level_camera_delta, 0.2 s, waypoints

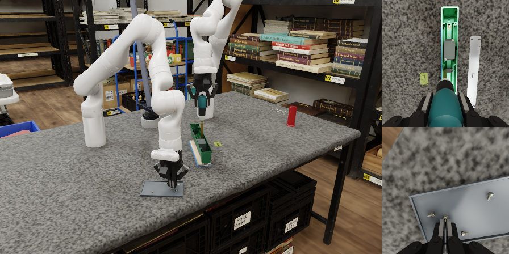R -61 599 970, 3 99 10, -97 0 23, 2. L 51 399 1290, 0 100 0, -99 0 -15, 37. Camera 628, 0 37 93, 100 -1 0

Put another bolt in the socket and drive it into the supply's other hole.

R500503501500500500498 L500501500500500500490
